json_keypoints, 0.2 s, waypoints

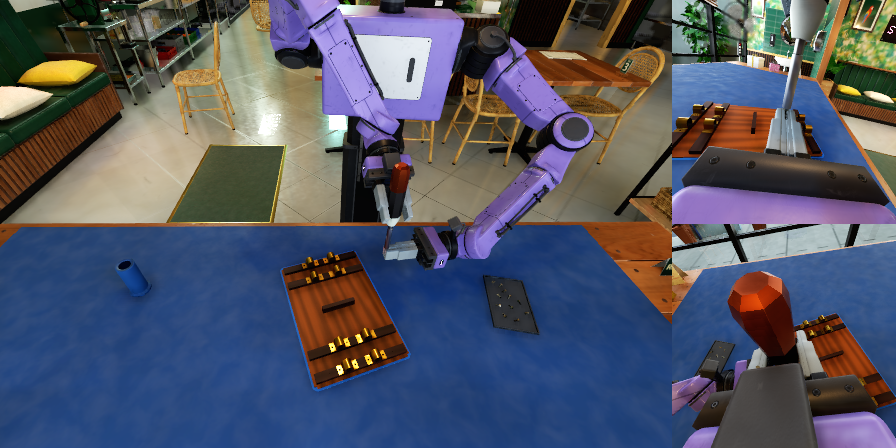R 512 29 234, 84 22 -50, 26 -97 0, 36. L 495 33 105, 26 -97 0, -97 -26 0, 2. Base. Camera 989 -58 634, -74 -5 -68, -9 100 2
{"right": {"points": [411.8, 1.8, 293.9, 505.0, 55.8, 234.1, 519.5, 1.7, 234.2]}, "left": {"points": [463.7, 149.0, 105.4, 484.0, 30.2, 105.2, 505.1, 35.8, 105.2]}, "base": [0.0, 0.0, 0.000]}

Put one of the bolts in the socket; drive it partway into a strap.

{"right": {"points": [411.3, 1.7, 292.8, 505.8, 50.9, 232.9, 517.7, 6.4, 232.9]}, "left": {"points": [463.6, 148.7, 111.8, 484.7, 30.2, 112.5, 504.0, 35.3, 112.5]}}
